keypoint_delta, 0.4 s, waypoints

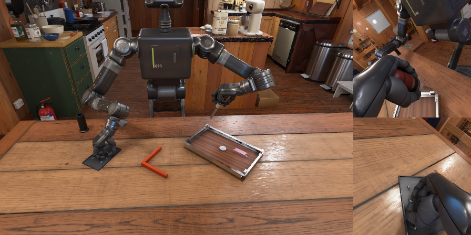R -312 654 677, 11 97 -20, -85 -1 -53, 4, tips 18 33 106, 18 61 108, 6 44 74, -10 40 66, -21 39 59. L 207 465 854, -25 94 24, 90 32 -29, 26, tips 15 -24 124, 24 -65 125, 6 -66 125, -10 -44 56, -22 -42 51. Base. Camera 658, 0 54 84, 100 0 0

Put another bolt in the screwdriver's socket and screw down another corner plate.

R500505500504499503497499498t500500500i500500500m500500500r500500500l500500500 L500499500487495505514505496t503470489i498513496m499511496r500500500l500500500 B500500500
